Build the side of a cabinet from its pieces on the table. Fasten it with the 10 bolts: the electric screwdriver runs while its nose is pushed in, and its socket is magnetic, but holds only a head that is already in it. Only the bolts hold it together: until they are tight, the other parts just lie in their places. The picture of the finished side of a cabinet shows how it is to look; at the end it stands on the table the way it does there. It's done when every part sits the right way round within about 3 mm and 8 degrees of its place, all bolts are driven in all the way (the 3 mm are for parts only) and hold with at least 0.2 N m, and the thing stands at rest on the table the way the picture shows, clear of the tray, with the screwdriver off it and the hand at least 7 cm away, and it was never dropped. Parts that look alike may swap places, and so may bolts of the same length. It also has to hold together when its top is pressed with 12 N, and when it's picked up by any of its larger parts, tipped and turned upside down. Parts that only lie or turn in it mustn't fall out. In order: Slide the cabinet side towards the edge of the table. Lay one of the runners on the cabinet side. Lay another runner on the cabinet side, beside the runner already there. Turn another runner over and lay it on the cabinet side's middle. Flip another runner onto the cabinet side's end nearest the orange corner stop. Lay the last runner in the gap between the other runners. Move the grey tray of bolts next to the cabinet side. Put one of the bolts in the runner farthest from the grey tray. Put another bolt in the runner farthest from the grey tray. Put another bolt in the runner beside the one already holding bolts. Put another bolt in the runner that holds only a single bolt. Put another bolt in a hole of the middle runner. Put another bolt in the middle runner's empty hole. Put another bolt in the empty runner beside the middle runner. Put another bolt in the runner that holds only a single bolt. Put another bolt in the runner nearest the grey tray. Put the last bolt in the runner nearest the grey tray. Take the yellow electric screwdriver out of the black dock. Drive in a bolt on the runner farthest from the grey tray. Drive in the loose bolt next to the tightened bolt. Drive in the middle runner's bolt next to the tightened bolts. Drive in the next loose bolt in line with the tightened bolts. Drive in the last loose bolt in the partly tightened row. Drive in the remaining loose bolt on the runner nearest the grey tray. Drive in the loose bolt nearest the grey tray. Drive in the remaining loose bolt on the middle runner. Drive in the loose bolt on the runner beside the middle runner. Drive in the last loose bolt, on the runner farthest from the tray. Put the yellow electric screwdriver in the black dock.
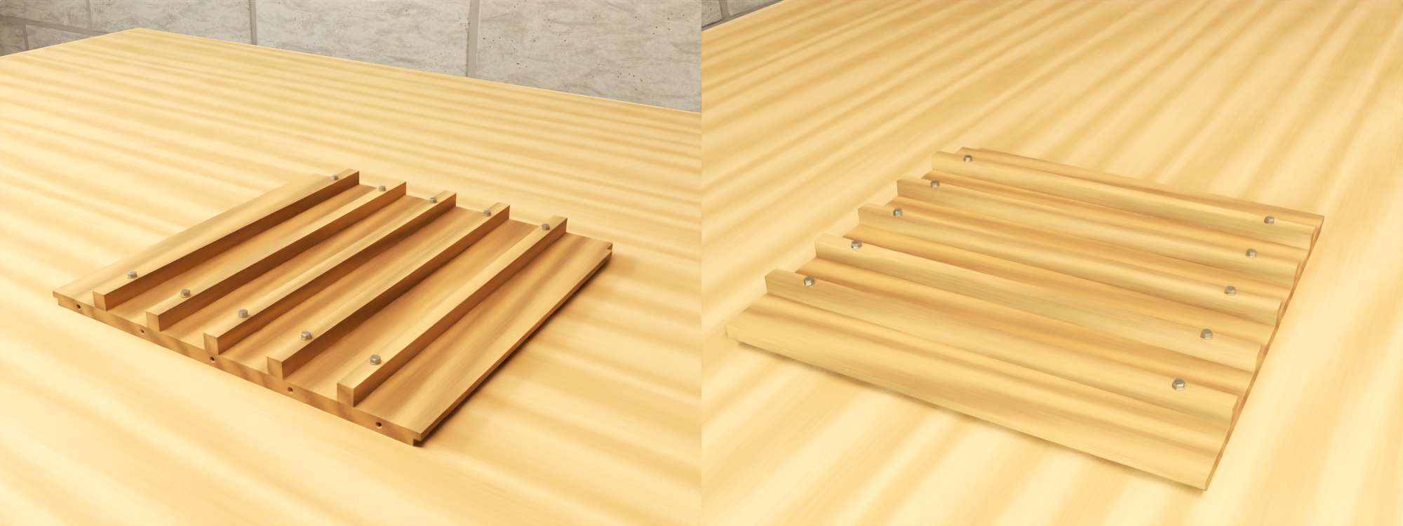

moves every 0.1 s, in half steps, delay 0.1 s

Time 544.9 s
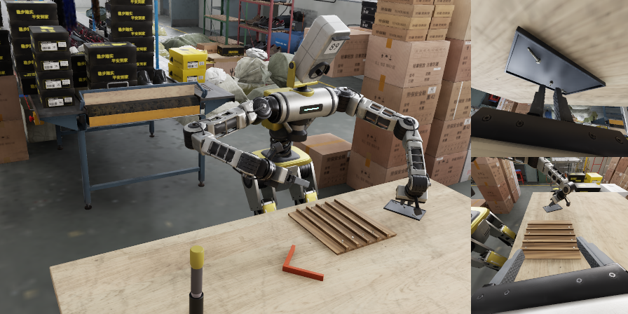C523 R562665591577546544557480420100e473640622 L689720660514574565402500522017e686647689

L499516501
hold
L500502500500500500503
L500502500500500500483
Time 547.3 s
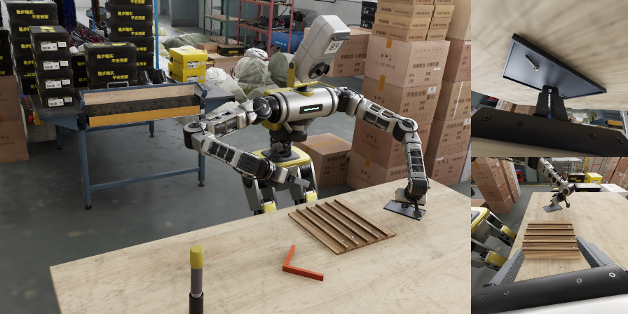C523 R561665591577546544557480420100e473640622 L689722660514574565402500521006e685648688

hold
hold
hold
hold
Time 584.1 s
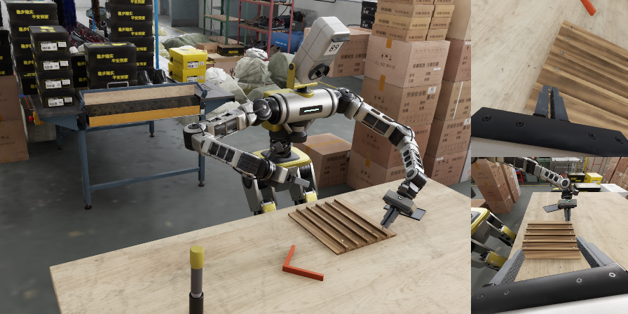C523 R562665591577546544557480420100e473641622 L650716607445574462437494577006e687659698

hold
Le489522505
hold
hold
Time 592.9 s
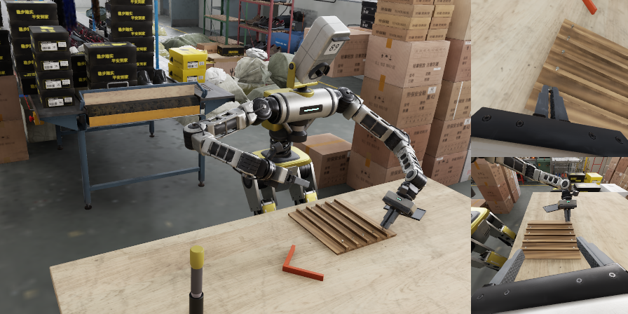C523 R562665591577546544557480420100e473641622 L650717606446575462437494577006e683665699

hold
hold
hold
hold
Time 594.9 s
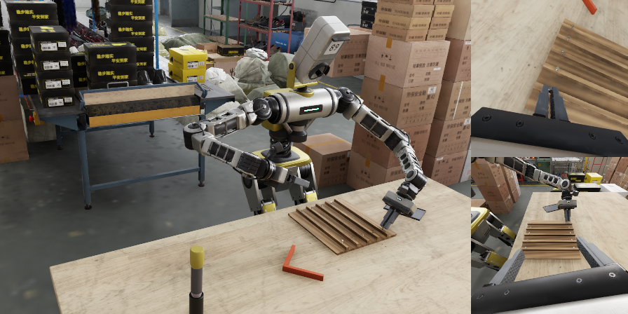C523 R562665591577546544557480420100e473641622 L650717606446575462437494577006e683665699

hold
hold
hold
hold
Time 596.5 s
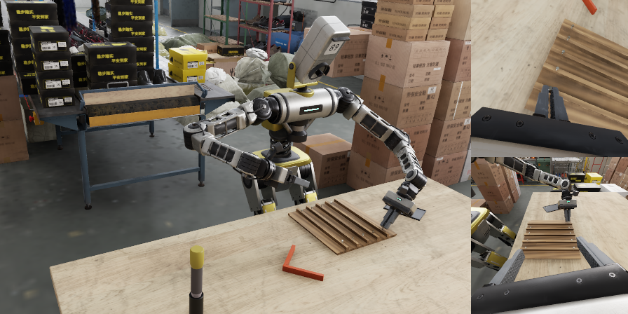C523 R562665591577546544557480420100e473641622 L650717606446575462437494577006e683665699

L500500500500500500515
L500500500500500500514
hold
hold
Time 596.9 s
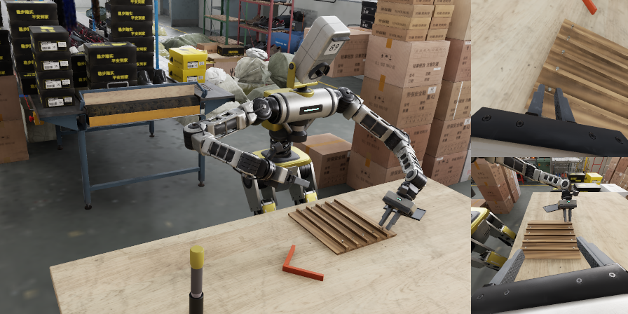C523 R562665591577546544557480420100e473641622 L650717606446575462437494577020e683665699

hold
L500494500
L501486501
L507474507504496499500
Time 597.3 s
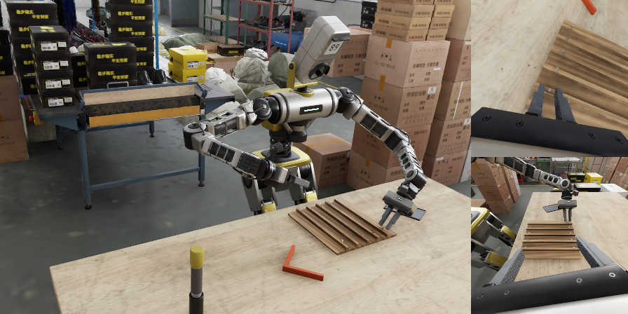C523 R562665591577546544557480420100e473641622 L649716607445574462437494578020e684665699

L511466514510492499500
L521464530521484496500
L529468550534476495500
L535478569545466492500
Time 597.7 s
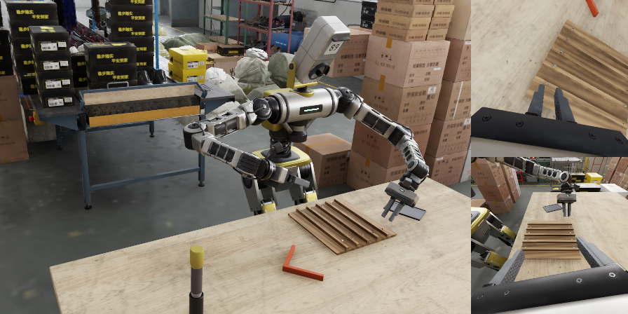C523 R562665591577546544557480420100e473641622 L653709612451580466430487570020e687661701

L539490579554460493500
L542496582558456491500
L541500580560456490500
L539502581560458490500
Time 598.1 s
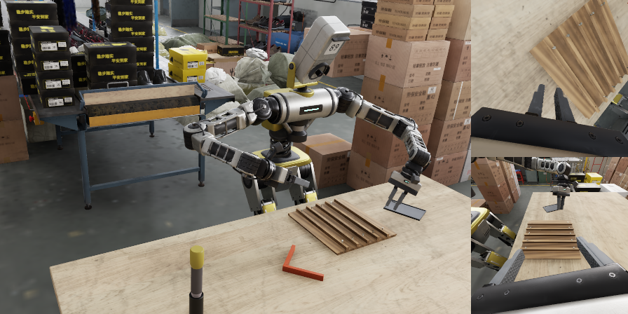C523 R562665591577546544557480420100e473641622 L662706629464592488412470536020e692653706

L539504581560456493500
L541508583560456493500e506482503
L541512586560456490500
L542514582560456490500
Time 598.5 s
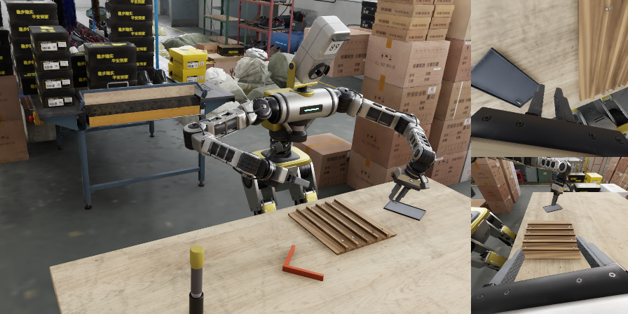C523 R562665591577546544557480420100e473641622 L671707647469593519405470491020e694649708

L542518579558456491500
L538522572555460491500
L533528566551464493500
L523532550537474495500
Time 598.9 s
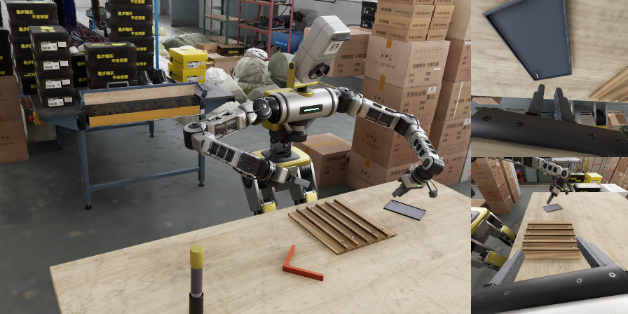C523 R562665591577546544557480420100e473640622 L679712663464581546413489452020e694650708

L513534531524484496500
L505528514511492497500
L501518504504496499500
L499510501
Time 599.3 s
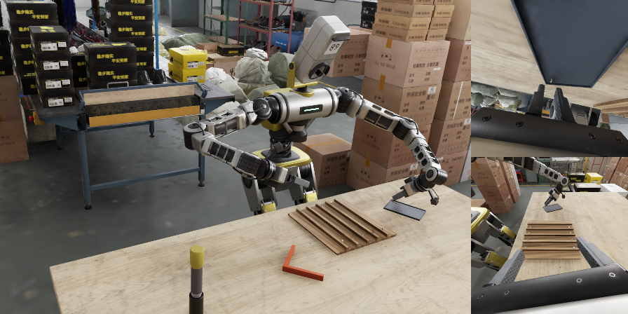C523 R562665591577546544557480420100e473640622 L682718669460574554420500441020e692654707

L499504499
hold
hold
hold
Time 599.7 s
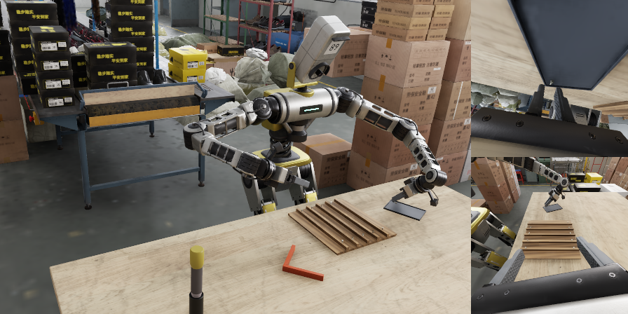C523 R562665591577546544557480420100e473640622 L682719669460574554420500441020e692654706

hold
hold
hold
hold
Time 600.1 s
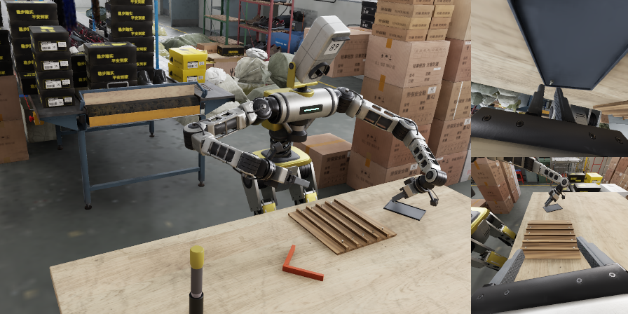C523 R562665591577546544557480420100e473640622 L682719669460574554419500441020e692654706

hold
hold
hold
hold
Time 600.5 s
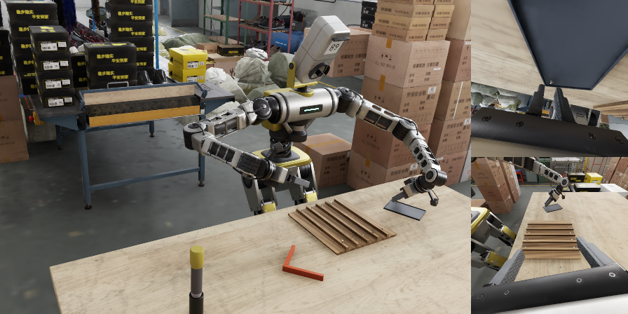C523 R562665591577546544557480420100e473640622 L682719669460574554419500441020e692654706

hold
hold
hold
hold
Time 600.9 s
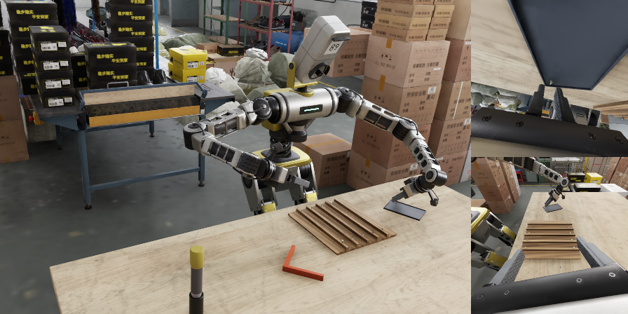C523 R562665591577546544557480420100e473640622 L682719669460574554420500441020e692654706

hold
hold
hold
L500500500500500500494
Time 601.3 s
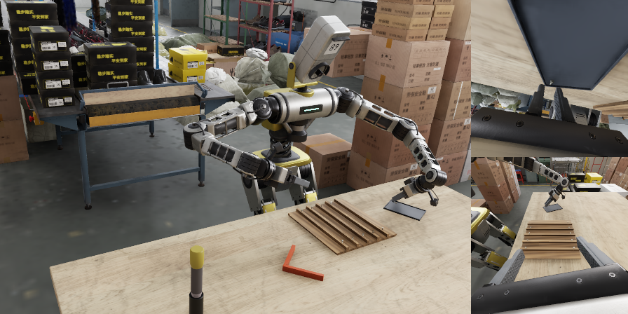C523 R562665591577546544557480420100e473640622 L682719669460574554420500441020e692654706

hold
L499502499500500500497
L500506497
L500508497
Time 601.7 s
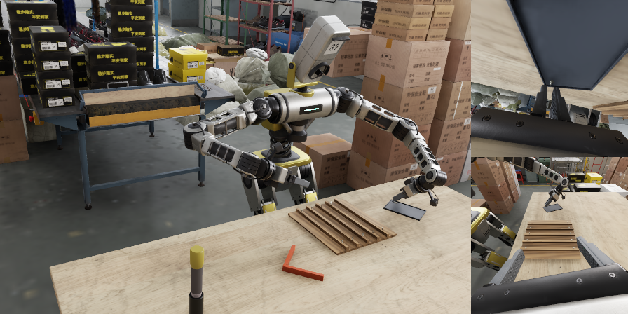C523 R562665591577546544557480420100e473640622 L682719669460574554420500441011e692654706

L499508499
hold
L500502500
L501500501500502500500
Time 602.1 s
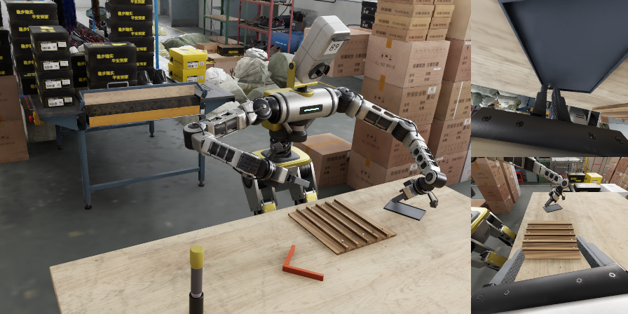C523 R562665591577546544557480420100e473640622 L681720669460574554420500441011e691655705

L500500500
L500500500500504500500
hold
L499502499
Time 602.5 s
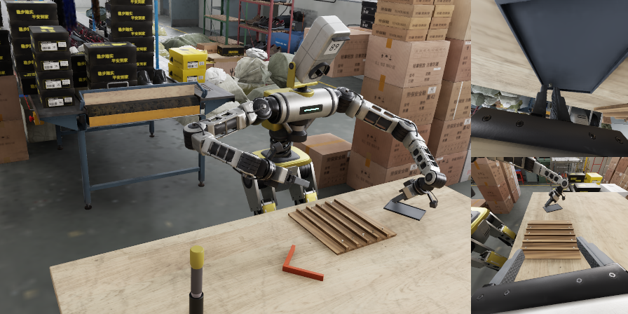C523 R562665591577546544557480420100e473640622 L682721669461574555418500442011e691655705

L499506499
L499508499
hold
hold
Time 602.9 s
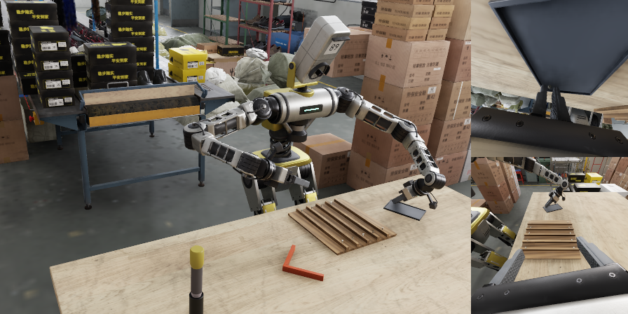C523 R562665591577546544557480420100e473640622 L681722669461574555418500443011e691655705

hold
hold
hold
hold
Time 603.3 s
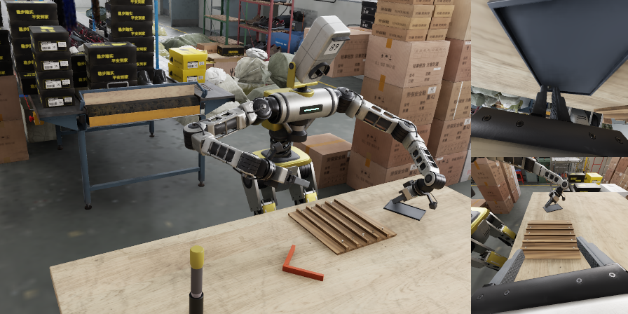C523 R562665591577546544557480420100e473640622 L681722669461574555418500443011e691655705

hold
L500500500500500500489
hold
hold
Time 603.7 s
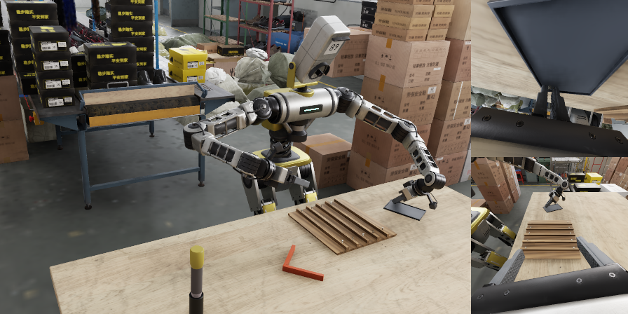C523 R562665591577546544557480420100e473640622 L681722669461574555418500442006e691655705

hold
hold
hold
hold
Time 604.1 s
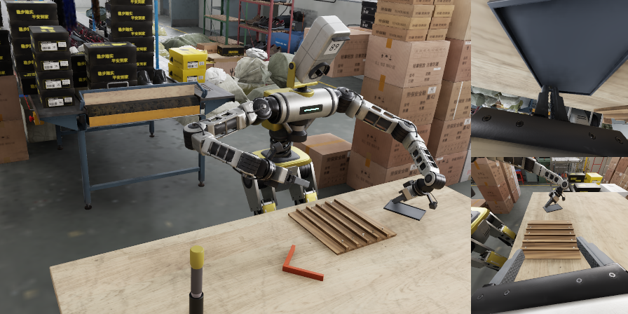C523 R562665591577546544557480420100e473640622 L681722669461574555418500442006e691655705

hold
hold
hold
hold
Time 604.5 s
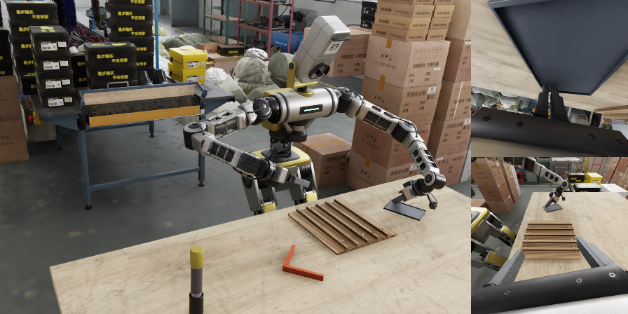C523 R562665591577546544557480420100e473640622 L681722669461574555418500442006e691655705

hold
hold
hold
hold
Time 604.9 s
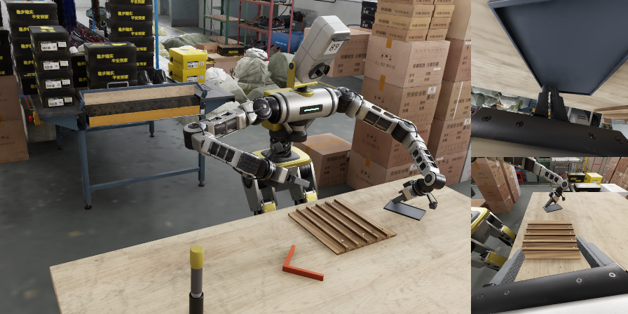C523 R562665591577546544557480420100e473640622 L681722669461574555418500443006e691655705

hold
hold
hold
hold
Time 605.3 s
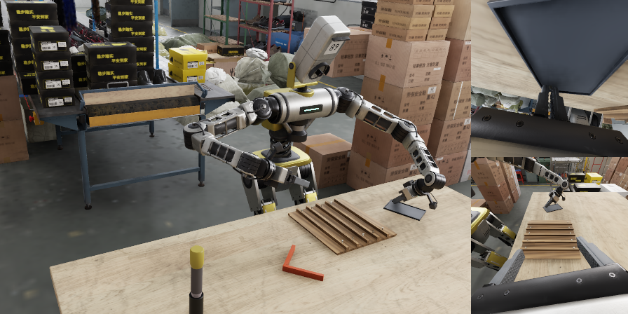C523 R562665591577546544557480420100e473640622 L681722669461574555418500443006e691655705

hold
hold
hold
hold
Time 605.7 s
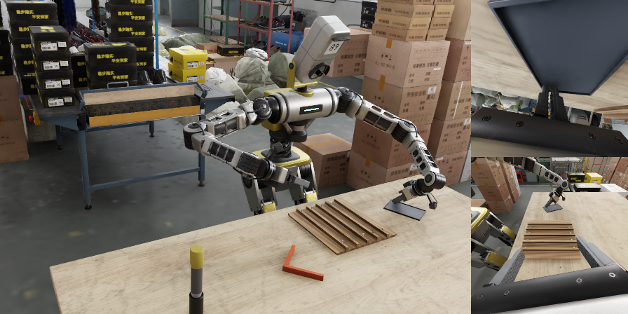C523 R562665591577546544557480420100e473640622 L681722669461574555418500443006e691655705

hold
hold
hold
hold
